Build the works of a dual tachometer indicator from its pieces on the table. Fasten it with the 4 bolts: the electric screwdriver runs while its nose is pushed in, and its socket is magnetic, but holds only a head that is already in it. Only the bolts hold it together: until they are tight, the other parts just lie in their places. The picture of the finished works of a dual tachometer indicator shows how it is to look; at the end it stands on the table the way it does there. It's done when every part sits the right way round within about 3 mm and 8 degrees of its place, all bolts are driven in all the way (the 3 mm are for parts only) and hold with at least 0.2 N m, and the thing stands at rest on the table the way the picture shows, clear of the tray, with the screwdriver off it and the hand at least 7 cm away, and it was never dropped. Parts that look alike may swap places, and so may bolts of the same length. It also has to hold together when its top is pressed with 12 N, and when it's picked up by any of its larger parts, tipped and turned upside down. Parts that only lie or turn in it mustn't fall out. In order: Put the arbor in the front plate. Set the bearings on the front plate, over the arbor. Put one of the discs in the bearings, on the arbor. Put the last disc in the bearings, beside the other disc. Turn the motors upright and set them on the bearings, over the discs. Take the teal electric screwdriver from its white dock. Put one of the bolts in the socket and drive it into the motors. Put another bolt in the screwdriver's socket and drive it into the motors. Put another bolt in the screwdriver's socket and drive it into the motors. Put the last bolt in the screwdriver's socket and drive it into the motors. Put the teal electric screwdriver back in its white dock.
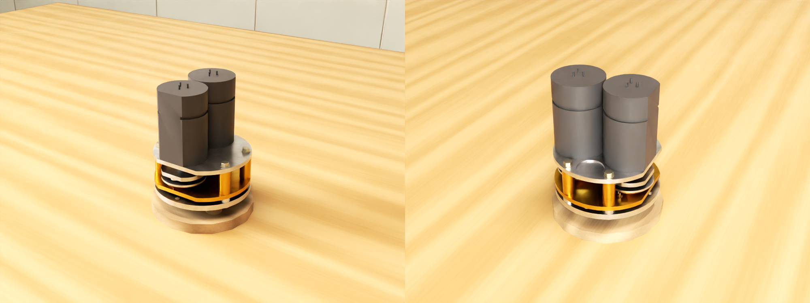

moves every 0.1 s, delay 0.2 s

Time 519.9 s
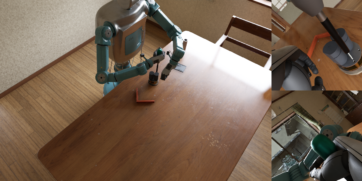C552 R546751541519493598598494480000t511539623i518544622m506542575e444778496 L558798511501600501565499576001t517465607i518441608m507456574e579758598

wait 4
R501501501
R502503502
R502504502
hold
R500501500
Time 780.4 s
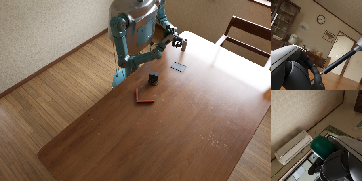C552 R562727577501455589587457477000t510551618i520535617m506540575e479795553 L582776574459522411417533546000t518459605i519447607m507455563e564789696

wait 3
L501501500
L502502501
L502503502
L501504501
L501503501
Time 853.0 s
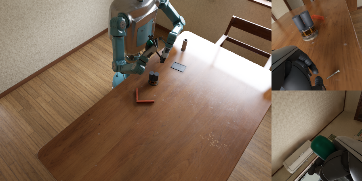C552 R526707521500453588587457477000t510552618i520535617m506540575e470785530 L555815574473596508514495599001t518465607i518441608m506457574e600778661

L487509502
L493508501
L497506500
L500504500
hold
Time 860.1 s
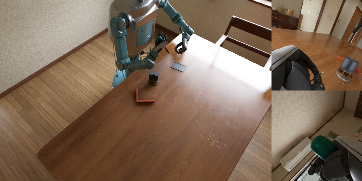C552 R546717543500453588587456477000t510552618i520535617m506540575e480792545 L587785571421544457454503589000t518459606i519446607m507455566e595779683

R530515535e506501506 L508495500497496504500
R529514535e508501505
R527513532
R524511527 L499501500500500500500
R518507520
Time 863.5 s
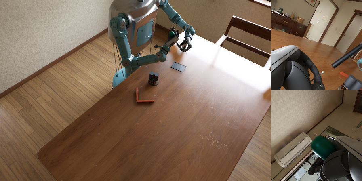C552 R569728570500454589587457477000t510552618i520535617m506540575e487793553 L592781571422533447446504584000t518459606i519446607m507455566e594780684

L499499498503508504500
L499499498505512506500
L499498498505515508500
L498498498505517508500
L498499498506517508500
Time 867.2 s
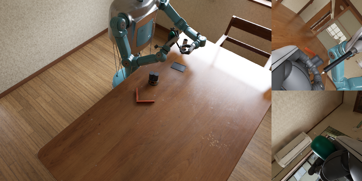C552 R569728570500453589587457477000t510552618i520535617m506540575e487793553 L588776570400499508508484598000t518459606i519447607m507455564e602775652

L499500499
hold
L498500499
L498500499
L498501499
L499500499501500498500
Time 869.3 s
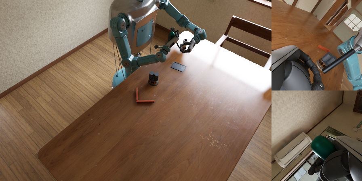C552 R569728569500453588587457477000t510552618i520535617m506540575e487793553 L588776570403523501494473596000t518458606i520448607m507455565e606772659

Lm500500499
Lt500499498i500500499m500500503
Lt500506500i499494500m499500507
Lt500509501i499491501m499499508
Lt500508501i498492501m500500506
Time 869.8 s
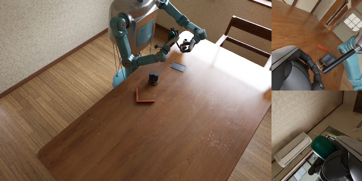C552 R569727570500454589587457477000t510552618i520535617m506540575e487793553 L588776570403523501494473596000t518458606i520448607m507456565e606772659

Lm500501505
Lm500500502
Lm500500502
Lm500500501
hold
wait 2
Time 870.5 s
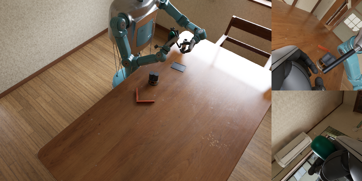C552 R569728570500454589587457477000t510552618i520535617m506540575e487793553 L588776570403523501494473596004t518467607i518440608m506456574e606772659

hold
Ri503488492
hold
L502500499
Ri503488491 L504500496
L506500493
L508501491
Ri502489493 L509501491
L508501491
L506501493
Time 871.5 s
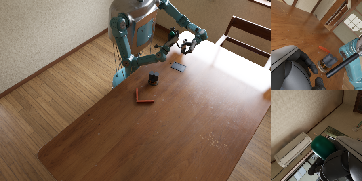C552 R569728570500453589587457477000t510552618i520534616m506540575e487793553 L591776567403523501494473596004t518467607i518440608m506456574e607770654

Ri503488491 L504500495
hold
hold
Ri502490493 L500500500
hold
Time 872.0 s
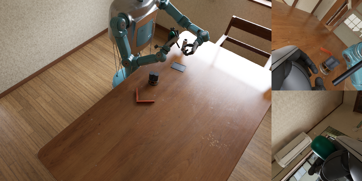C552 R569728570500454589587457477000t510552618i520535617m506540575e487793553 L594776564403523501494473596004t518467607i518440608m506456574e607769651

hold
hold
hold
hold
hold
hold
hold
hold
hold
Ri502490494
hold
Ri502489493
Ri503488492
hold
hold
hold
hold
hold
hold
hold
hold
hold
hold
hold
hold
hold
hold
hold
hold
hold
hold
Rt509519490
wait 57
R499499499 L500501500500500499500
R496497496 L500503500500501496500
R491494490 L500506501499501492500t500499500i500501500
R485491484 L499511503497502488500t500497499i500503499m500500499
R480489479 L498516504497502483500t501494497i501505497m500500497
R475487473 L499519505496503479500t500494497i501506497
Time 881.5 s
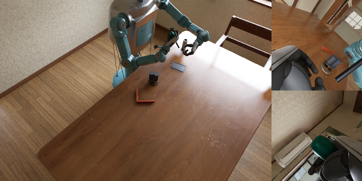C552 R567726567500454589587457477000t510552618i520535617m506540575e485793550 L594778564405531502493475597003t518466607i518440608m506456574e608769652

R472487470 L499521506496503477500t500501501i500499501m500500501
R471488470 L498522507496503476500
R472489470 L497522507496503476500
R473488469 L497522507496503476500
R474489470 L497522506496503476500
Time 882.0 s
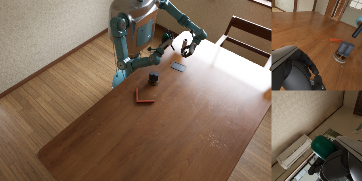C552 R553720552500454589587457477000t510552618i520535617m506540575e476791542 L594790567424565503491485598000t518464606i519442607m506456574e608769659

R477489472e486492484 L497523506496503476500
R481490478 L497522506496503477500
R487492485e496497494 L497520506496503480500
R492496492 L498516505497502484500
R497498497 L499511504498501489500
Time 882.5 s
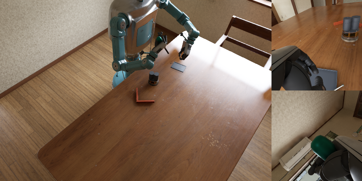C552 R541715538500454589587457477000t510552618i520535617m506540575e470788536 L593803570457590501492495600001t518465606i519441608m506456574e607770666

R499499499i503488491 L499506502499501493500
hold
Ri503488492
Ri502490493
hold
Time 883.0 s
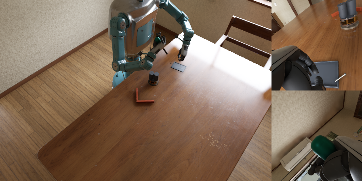C552 R540714537500453589587457477000t510552618i520534617m506540575e471788535 L594807572471596499494499600001t518465606i519441608m506456574e607771668

Ri502489492
hold
Ri502489493
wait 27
Ri503488491
hold
hold
Ri502490493
Ri502490494
hold
Ri502489493
Ri503488491
hold
hold
Ri502490494
hold
hold
Ri503488491
L499500500t500503500i500498500
L497502500500503500500t500508501i499492500
Ri502490494 L494504500499507500500t499508500
L491506499499512500500i499494500
L488507499500515500500
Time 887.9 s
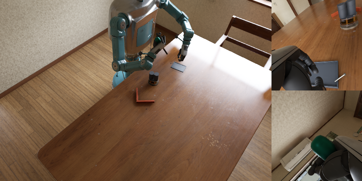C552 R540714537500453589587457477000t510552618i520534616m506540575e471788535 L593808572471596500496499600008t518470607i518437608m506456574e606771667

Ri503488492 L486509499500517500500
Ri503488491 L486509499500517500500
L486509499500517500500
L486509499500517500500
Ri502490494 L487509499500516500500
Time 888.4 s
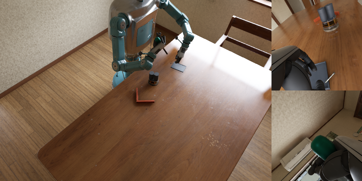C552 R540714537500453589587457477000t510552618i520534617m506540575e471788535 L586812571472596507524500597014t517473606i517433608m506456574e606772661

L489510499500514500500
L492510500500510500500
Ri503488492 L496511500
Ri503488491 L499510500
L500509500500500500500
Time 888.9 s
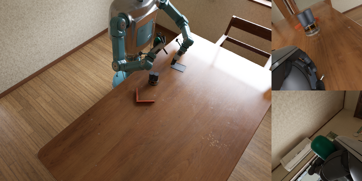C552 R540714537500453589587457477000t510552618i520535618m506540575e471788535 L581817571474596514546500589014t517473606i517433608m506456574e605773656

L500507500
Ri502490494 L499505500
hold
hold
Ri503488492 L501502501
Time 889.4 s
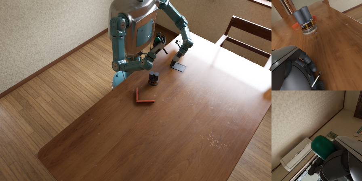C552 R540714537500454589587457477000t510552618i520535617m506540575e471788535 L580820571474596513547500588013t517473606i518433607m506456574e604774656

Ri503488491 Li499499500
Lt500501500
Lt500499500i499500500
Ri502490494 Lt501495500i500504500
hold
Li501505500
Ri503488492 Li501505500
Ri503488491
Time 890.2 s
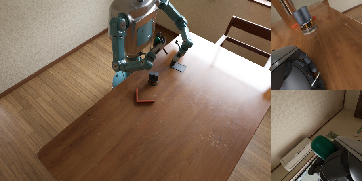C552 R540714537500453589587457477000t510552618i520535618m506540575e471788535 L580820571474596513547500588008t518469606i518436608m506456574e604774656

Lt500499500i500502500
Lt499502500
Ri502490494 Lt499499499i500503499m500500498
Lm500500497
Lm500500497
Ri503488492 L500501501t500499500i500502500m500500497
Ri503488491 L498501502t500499500i500502500m500500497
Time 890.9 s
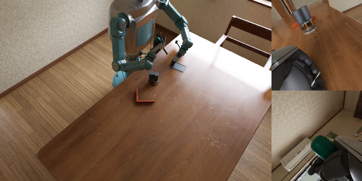C552 R540714537500453589587457477000t510552618i520535617m506540575e471788535 L580821571474596514547500588004t518468605i518441607m506456572e604774656

L495500503t500499500m500500497
L493500504t500499500i500502500m500500497
Ri502490494 L493500504t500498500
L493500504
L492500504i500501500
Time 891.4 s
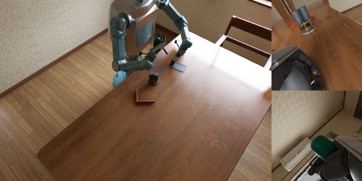C552 R540714537500453589587457477000t510552618i520534616m506540575e471788535 L579821572474596514546500589001t518466605i519444607m506456567e603775658

Ri503488492 L492500503t500498500i500502500
Ri503488491 L492500503
L493501504
Ri502489492 L493500505t500499500i500501500
Ri502490494 L493500505t500499500i500501500
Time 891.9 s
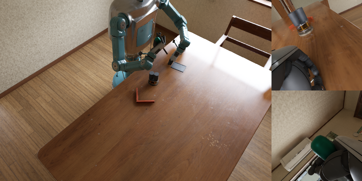C552 R540714537500453589587457477000t510552618i520534617m506540575e471788535 L575821574474596514546500589000t518463605i519446607m506456567e603775659

L494500504
Ri502490493 L495500503t500499500i500501500
Ri503488492 Lt500499500i500501500
L499500500
Ri502489493 Lt500499500i500501500
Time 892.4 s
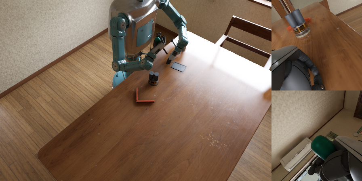C552 R540714537500453589587457477000t510552618i520535617m506540575e471788535 L572821576474596514546500589000t518462605i519447607m506456567e602776661

Li500501500
Lt500499500i500501500
Ri503488492 Lt500499500
Li500501500
Lt500499500
Lt500501500i500499500m500500502
Lt500503501i499495501m500502504
Lt500504501i499493501m500500507
Lt500504501i499493501
Lt500504501i499494501
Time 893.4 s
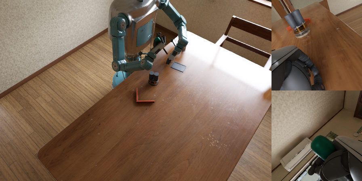C552 R540714537500453589587457477000t510552618i520535617m506540575e471788535 L572821576474596514546500589000t518463606i519444607m507458570e602776661

hold
L500498500t500503501m500500501
L501495499
L504491497t500500501i500500501
L508489495t500499500i500501500
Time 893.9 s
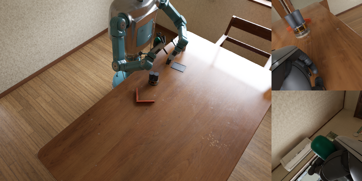C552 R540714537500453589587457477000t510552618i520535617m506540575e471788535 L572820576474596514546500589004t518467607i518439608m507456574e602776661

L512489493i500502500
L516490491
L517492491
L516494492
L512497495
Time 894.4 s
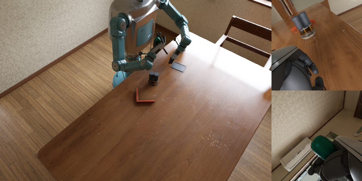C552 R540714537500453589587457477000t510552618i520535617m506540575e471788535 L578814572474596514546500589003t518466607i518440608m507457574e605773657

L508498496
L504499498
hold
hold
Ri503488491
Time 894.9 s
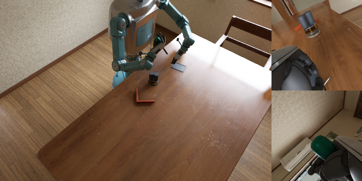C552 R540714537500453589587457477000t510552618i520534616m506540575e471788535 L582813570474596514546500589003t518466607i518440608m507457574e606772655

hold
hold
Ri502490494
hold
Ri502490493
Ri503488491
hold
Ri502490493
hold
hold
hold
hold
hold
Ri502490494
hold
hold
Ri503488492
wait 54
Ri503488491
hold
hold
Ri502490493
Ri502490494
hold
Ri502489493
Ri503488491
hold
hold
Ri502490494
hold
hold
Ri503488491
hold
Lt500503500i500496500
Ri502490494 L500501501
L499502502500501500500t500503500
L498504503500502500500e502499502
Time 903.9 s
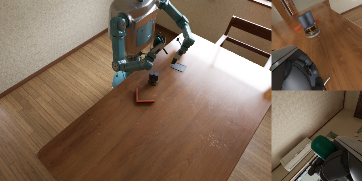C552 R540714537500453589587457477000t510552618i520534616m506540575e471788535 L582813571474596514546500589005t518467607i518438608m507457574e606772655

Ri503488491 L497505503500502500500
L498505503500502500500i500500499
L498505502
Ri502490494 L498507502500501500500
Rt510519490 L499508501
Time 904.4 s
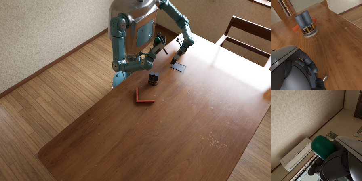C552 R540714537500453589587457477000t510552618i520534616m506540575e471788535 L581816572475596514549500587008t518469607i518436608m507457574e606772656

L500509501
Ri503488491 L500508500
L500506500
L500503500
Ri502490494
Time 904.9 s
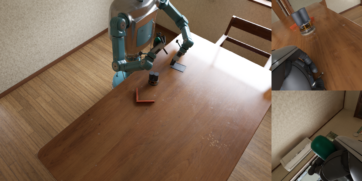C552 R540714537500453589587457477000t510552618i520534617m506540575e471788535 L581820572475596515550500587008t518469607i518436607m507457574e605773656

Ri502491494
hold
Ri503489492
hold
Ri502490493 Lt500498500i500502500
Ri502490494 Lt500495500i500505501
hold
Li501505500
Ri503488492 Li501506500
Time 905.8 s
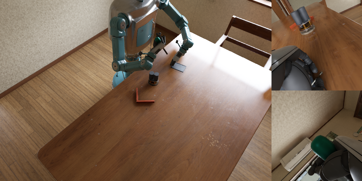C552 R540714537500453589587457477000t510552618i520535617m506540575e471788535 L581820572475596515550500587004t518467607i518439608m507457574e604773656

Lt500499500i501506500
Lt500498500i500505500
Lt500498500i500504499
Lt500497499
Lt500501499i500501499
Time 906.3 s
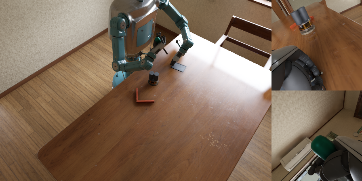C552 R540714537500453589587457477000t510552618i520535617m506540575e471788535 L581820572475596515550500587000t518464607i519447608m507457574e605773656

Lt500499498i500503498m500500499
Lt500497498i501504497m500500497
Lt501495497i501505497
Lt501496498i501504498m500500497
Lt501495498m500500497
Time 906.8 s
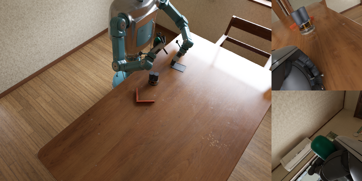C552 R540714537500453589587457477000t510552618i520535617m506540575e471788535 L581820572475596515550500587000t518463605i519449607m507457572e605773656

L498500500i501504499m500500497
L497500501m500500497
L494501502i500505498m500500497
L492501504i500505497m500500497
L491501504m500500497
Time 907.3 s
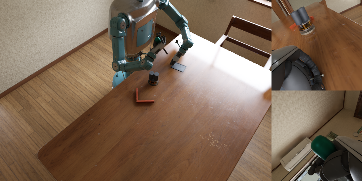C552 R540714537500453589587457477000t510552618i520535617m506540575e471788535 L580820572475596515549500587000t518462605i520449608m507456568e604774656

L491500504t501495498m500500497
L491500504m500499498
L491500503t501494498m500499498
L491500503
L491500503i501505497
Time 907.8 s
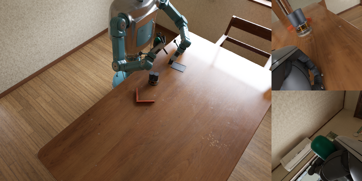C552 R540714537500453589587457477000t510552618i520535617m506540575e471788535 L575820574475596515550500587000t518462606i519450607m507456564e604775658

L492500503
L494500502
hold
hold
hold
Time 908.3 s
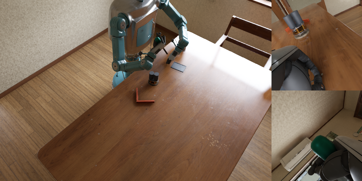C552 R540714537500453589587457477000t510552618i520535617m506540575e471788535 L572820576475596515550500587000t518461606i519450608m507455563e603775660

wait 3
Lt500497498i500503498
Lt500499500i500501500
Lt500501500i500499500
Lt500502500i500498500
Lt500503500i500497500
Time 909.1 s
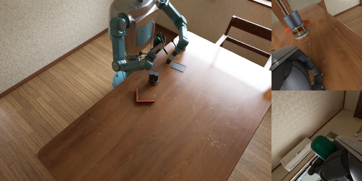C552 R540714537500453589587457477000t510552618i520535617m506540575e471788535 L572820576475596515550500587000t518462606i519450608m507455563e603775660

Lt500504500i499496500m500500501
Lt500505500i499492500m500501505
Lt500502500m500501506
Lm500501508
Lt500499500m499500506
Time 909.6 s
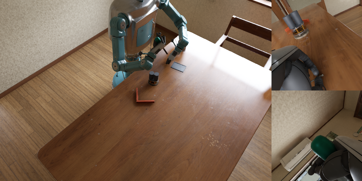C552 R540714537500453589587457477000t510552618i520535617m506540575e471788535 L572820576475596515550500587003t518467606i518442608m507456567e603775660

L500499501m499500505
L500497501
L502494499
L505491496
L509490494
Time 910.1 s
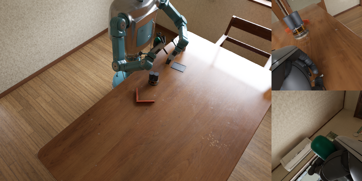C552 R540714537500453589587457477000t510552618i520535617m506540575e471788535 L572819576475596515550500587003t518466606i518440608m506457574e603775660

L513489493
L516490491
L516492490
L514494492
L510496495
